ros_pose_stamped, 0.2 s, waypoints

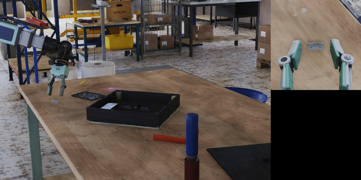R 451 -258 50, -36 -44 -82, -77 63 0, 50. Base. Camera 23 -2330 583, 36 90 -25, 92 -38 -2
pose: {position: {x: 0.4510, y: -0.2581, z: 0.0502}, orientation: {x: 0.408, y: -0.863, z: 0.127, w: 0.269}}
gripper: {position: 0.0497}
base: {forward: 0.0000, left: 0.0000, turn_left: 0.000}

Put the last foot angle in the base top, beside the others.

pose: {position: {x: 0.4516, y: -0.2579, z: 0.0487}, orientation: {x: 0.408, y: -0.863, z: 0.126, w: 0.269}}
base: {forward: 0.0000, left: -0.0006, turn_left: 0.000}
